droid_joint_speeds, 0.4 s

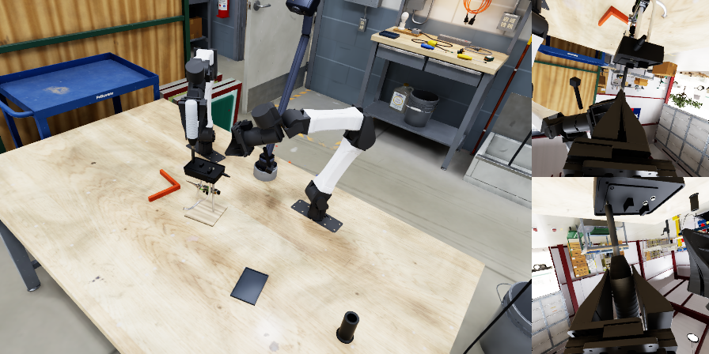R joints 41 -17 100 33 90 0, 346 -53 304, 69 59 -43, -65 76 0, 36. L joints 34 -25 114 30 58 -16, 290 53 265, 34 -85 -41, 93 37 0, 0. Camera 1019 725 921, -65 -46 -60, -63 77 9

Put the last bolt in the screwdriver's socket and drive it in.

[0.00, -0.03, 0.06, -0.05, -0.01, 0.00, 0.66, 0.00, 0.00, 0.00, 0.00, 0.00, 0.00, 1.00]
